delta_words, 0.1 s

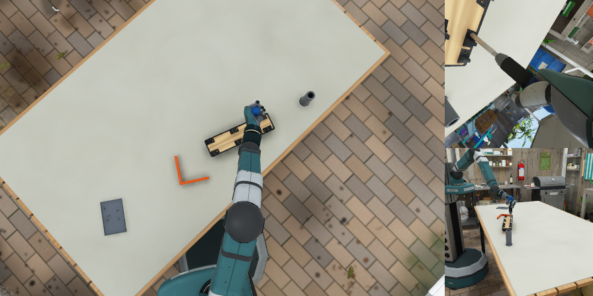R 177 1171 300, 74 28 61, -67 28 69, 0, tips 36 63 103, 19 35 71, 6 36 70. Base. Camera 1386, 1 99 11, 100 -1 0

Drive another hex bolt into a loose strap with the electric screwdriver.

R left 3 down 1 near 4 tipaway 0t499502499i501510486m501509485 B500500500
